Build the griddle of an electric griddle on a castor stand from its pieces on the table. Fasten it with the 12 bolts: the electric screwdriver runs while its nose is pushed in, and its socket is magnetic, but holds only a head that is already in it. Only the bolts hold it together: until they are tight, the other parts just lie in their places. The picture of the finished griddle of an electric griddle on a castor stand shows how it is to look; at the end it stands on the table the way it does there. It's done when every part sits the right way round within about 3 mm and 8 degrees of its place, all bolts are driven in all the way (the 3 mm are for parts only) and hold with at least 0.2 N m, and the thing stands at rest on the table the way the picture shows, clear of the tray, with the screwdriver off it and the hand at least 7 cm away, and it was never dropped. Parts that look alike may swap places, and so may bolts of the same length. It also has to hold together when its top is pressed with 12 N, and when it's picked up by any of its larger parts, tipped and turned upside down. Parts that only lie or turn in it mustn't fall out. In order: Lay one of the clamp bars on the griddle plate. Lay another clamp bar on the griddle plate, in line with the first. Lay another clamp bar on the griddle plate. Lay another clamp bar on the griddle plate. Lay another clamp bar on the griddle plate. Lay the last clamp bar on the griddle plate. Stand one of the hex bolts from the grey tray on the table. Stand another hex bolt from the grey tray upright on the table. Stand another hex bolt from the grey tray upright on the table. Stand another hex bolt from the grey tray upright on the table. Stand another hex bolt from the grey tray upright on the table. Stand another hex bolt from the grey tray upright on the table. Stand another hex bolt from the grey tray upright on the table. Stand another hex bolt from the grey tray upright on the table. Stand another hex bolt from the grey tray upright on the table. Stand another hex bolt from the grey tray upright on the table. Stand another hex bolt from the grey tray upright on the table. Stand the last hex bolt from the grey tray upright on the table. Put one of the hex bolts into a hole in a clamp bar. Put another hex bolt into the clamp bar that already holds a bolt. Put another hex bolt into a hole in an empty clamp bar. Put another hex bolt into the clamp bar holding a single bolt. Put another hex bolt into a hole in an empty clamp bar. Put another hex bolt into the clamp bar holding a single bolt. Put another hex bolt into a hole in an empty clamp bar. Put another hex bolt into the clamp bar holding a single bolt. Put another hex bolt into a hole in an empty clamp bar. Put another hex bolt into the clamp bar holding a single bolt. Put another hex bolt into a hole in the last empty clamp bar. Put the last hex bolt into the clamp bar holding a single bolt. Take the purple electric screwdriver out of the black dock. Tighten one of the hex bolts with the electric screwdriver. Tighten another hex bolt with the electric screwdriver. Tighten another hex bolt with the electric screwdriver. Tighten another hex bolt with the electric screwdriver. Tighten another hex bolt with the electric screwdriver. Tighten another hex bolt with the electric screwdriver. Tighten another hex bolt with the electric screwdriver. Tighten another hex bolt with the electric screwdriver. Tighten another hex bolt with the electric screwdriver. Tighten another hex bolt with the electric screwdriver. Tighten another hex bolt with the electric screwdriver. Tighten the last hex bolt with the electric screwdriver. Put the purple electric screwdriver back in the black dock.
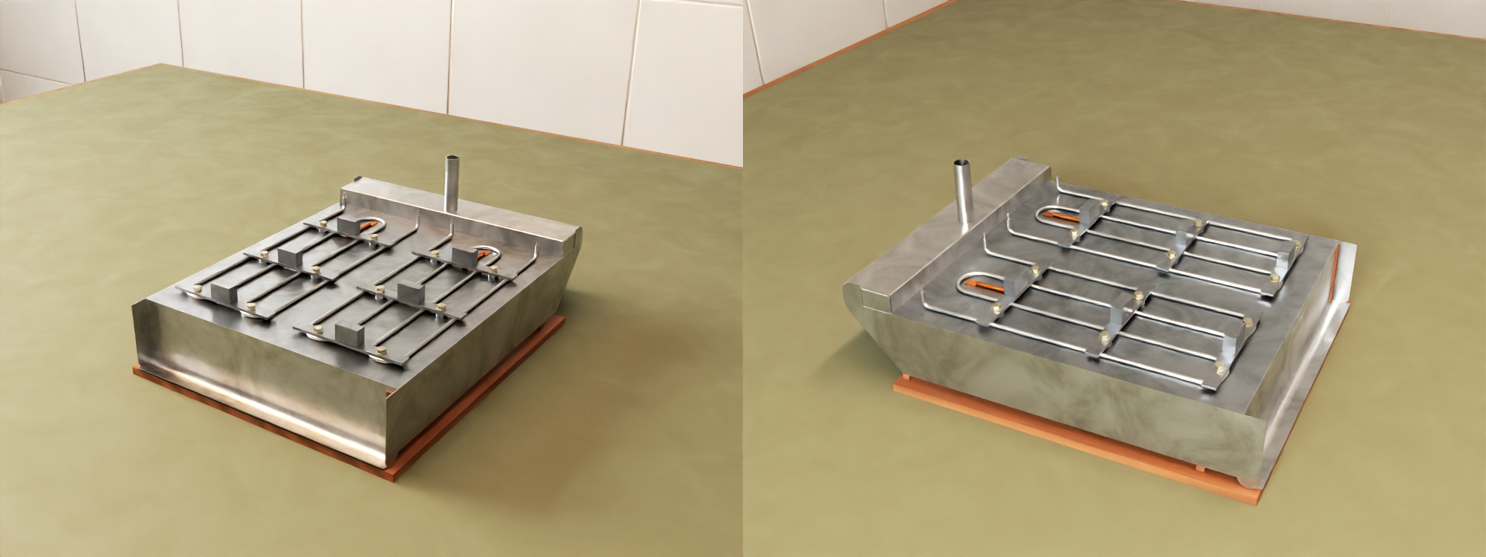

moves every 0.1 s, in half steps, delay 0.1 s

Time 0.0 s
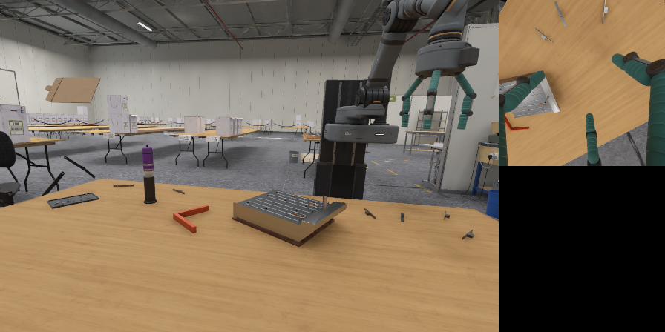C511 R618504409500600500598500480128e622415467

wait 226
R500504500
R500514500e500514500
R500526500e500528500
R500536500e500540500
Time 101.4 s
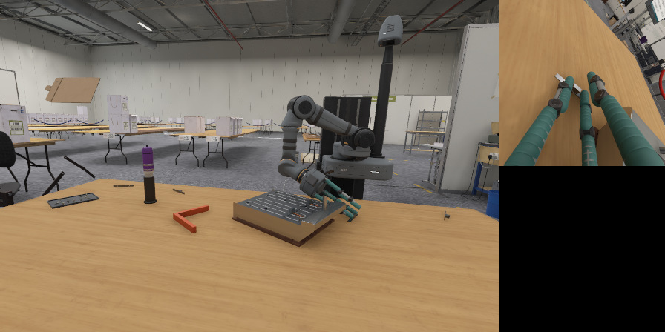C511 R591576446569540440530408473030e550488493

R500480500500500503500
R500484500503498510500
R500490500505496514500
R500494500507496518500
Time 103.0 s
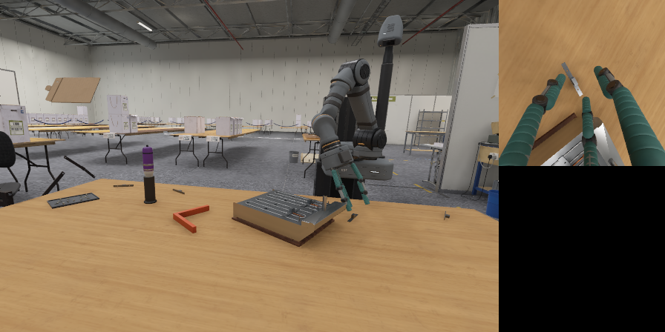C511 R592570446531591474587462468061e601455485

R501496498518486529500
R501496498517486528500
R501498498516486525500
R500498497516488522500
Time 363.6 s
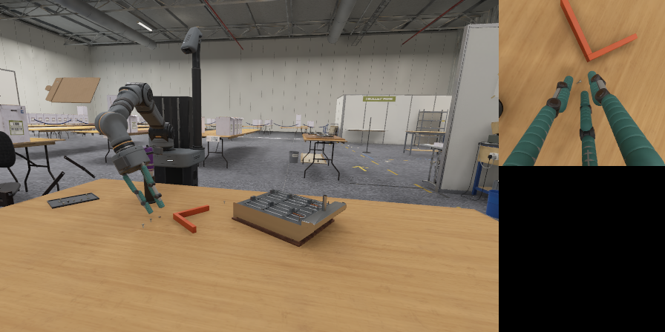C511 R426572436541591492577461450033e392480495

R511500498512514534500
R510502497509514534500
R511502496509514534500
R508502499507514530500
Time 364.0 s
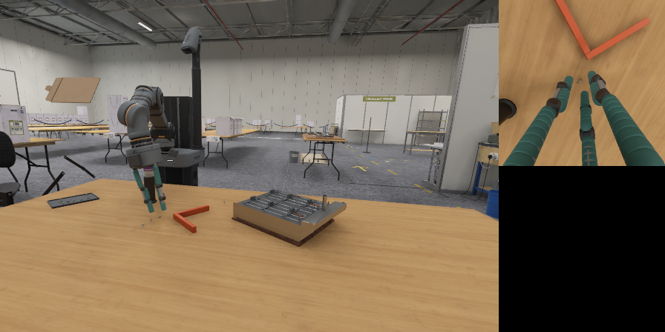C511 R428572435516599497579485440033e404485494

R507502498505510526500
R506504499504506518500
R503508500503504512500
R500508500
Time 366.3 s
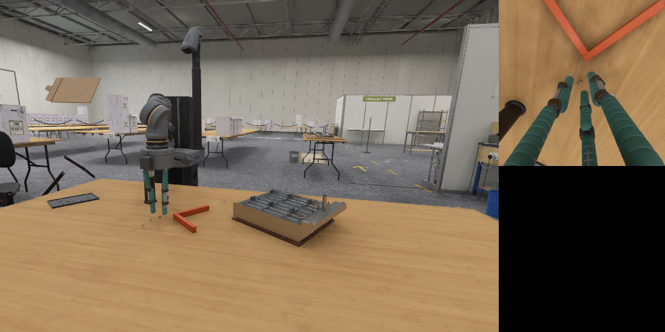C511 R429574435500600500576500435022e411494491

hold
hold
R501506498
R500512497503500500500
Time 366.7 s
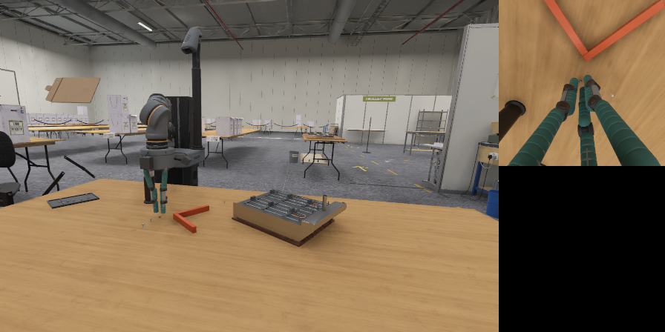C511 R429574435500600500576500435013e411494491

R500514497
R498516496501500498500
R501514498501500498500
R501512498
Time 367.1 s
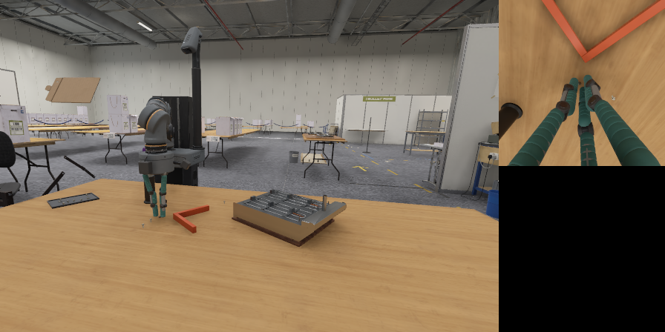C511 R429578435501600502576500435013e410499489

R500512500
R502510501
hold
hold
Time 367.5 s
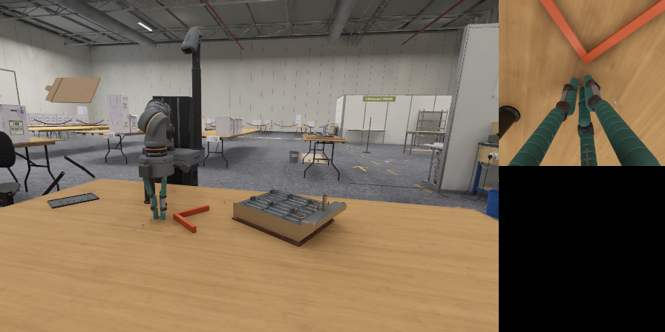C511 R429580434501600502576500435013e411499489

R500500500
hold
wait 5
R500500500500500500495
hold
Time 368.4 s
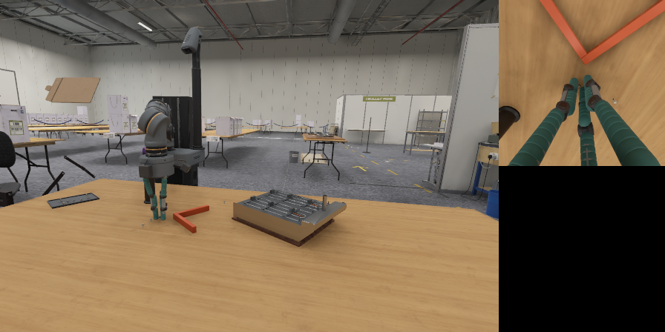C511 R429580435501600502576500435011e411499489

hold
hold
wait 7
R500496500
R500490500
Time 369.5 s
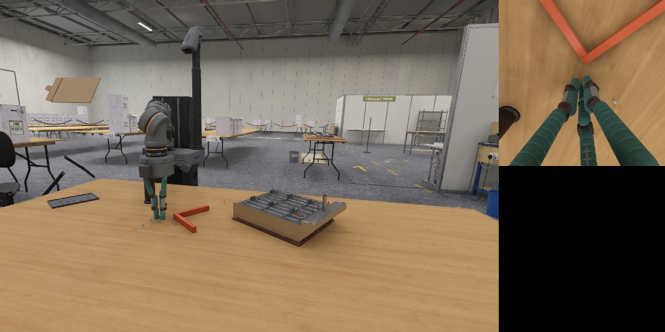C511 R429580435501600502576500435009e411499489

R500486500500500497500
R499486502499498494500
R497490500497496490500
R497494500496494485500
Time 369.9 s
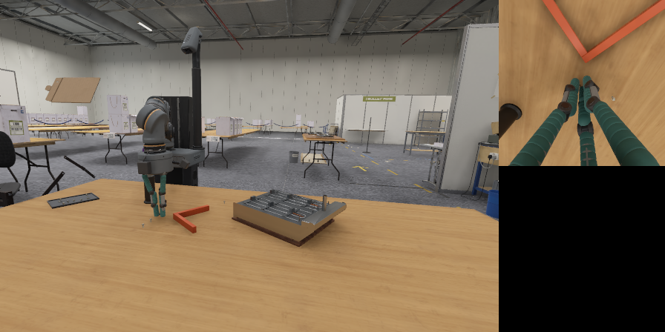C511 R429577435505600501577496436009e409495490

R496498502495490476500
R495498504494488471500
R493496502491488468500
R496496502490488467500
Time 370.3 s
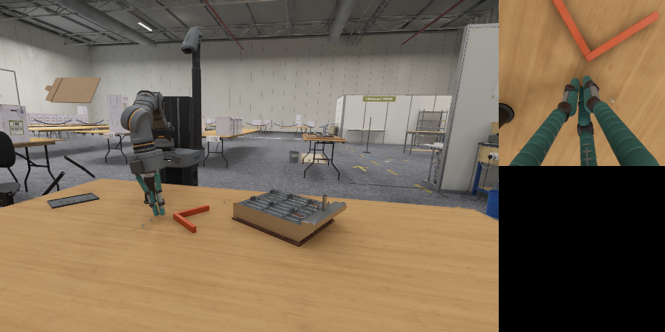C511 R428576435522597498579481442009e403488492

R495498504490488467500
R493498502490488467500
R493498502487488468500
R495498504487490468500
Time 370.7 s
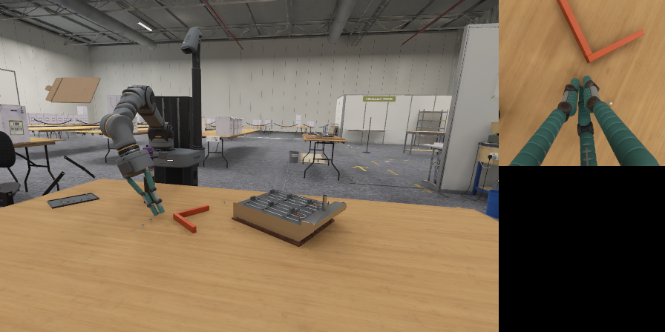C511 R427576436548587492575454453009e390482493

R495498504487490468500
R493500502487488468500e457522490
R496500502485490466500
R498498503484490468500
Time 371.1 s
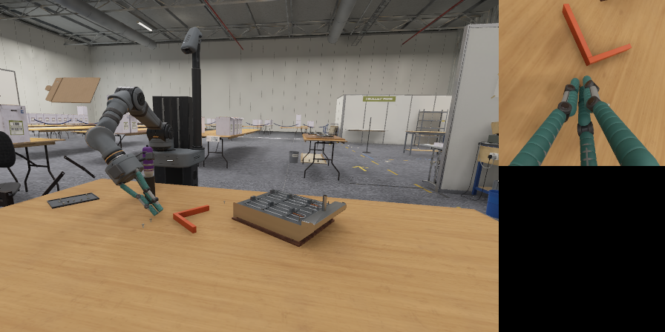C511 R426576436569572488564432465009e380486491

R498500503484490468500
R496500502484492468500
R496500502481492468500
R495500504481494468500
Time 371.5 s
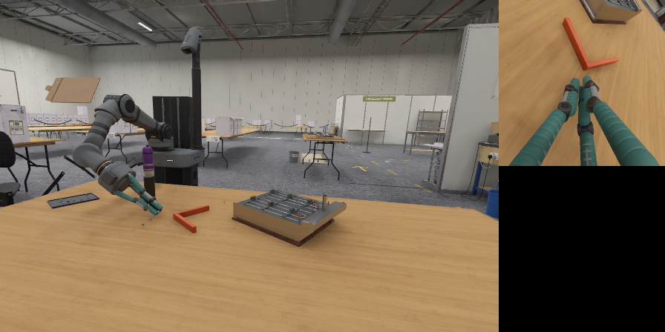C511 R425575437584552484548415479009e371494488

R495500504483496470500
R498500503483496472500
R499500502486496479500
R499502502489496484500
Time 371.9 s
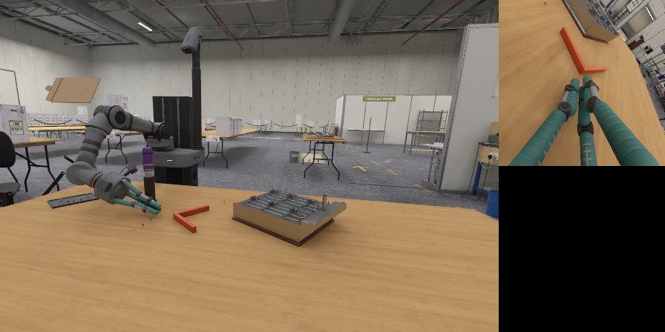C511 R424575437593532482530405491009e365505485

R499506502494498491500
R498510499496500495500
R500510500
R500508500
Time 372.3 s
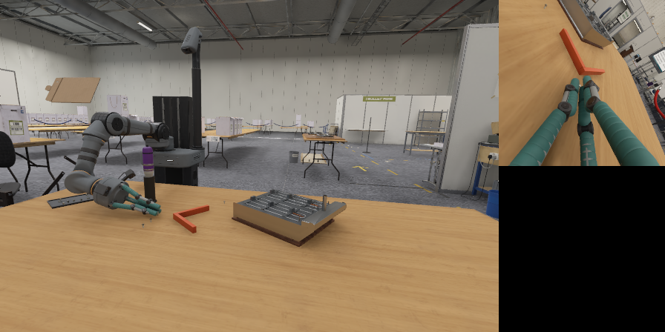C511 R424577437595526481526404495009e363509484

R500504500
hold
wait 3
R500502500
R500504500
